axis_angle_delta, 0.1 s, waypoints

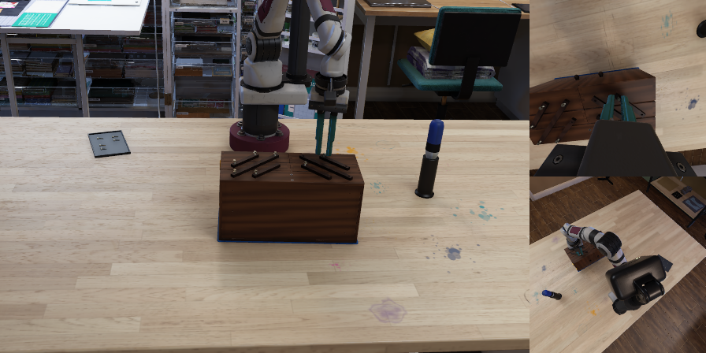R 390 107 178, 0 0 -100, 27 96 0, 12. Camera 1669 -161 808, -87 9 -48, 8 100 4

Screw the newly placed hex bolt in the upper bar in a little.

position: 0.1 0.1 0.1; rotation: 0.19 -0.29 -0.94 0.1; gripper: 0.0
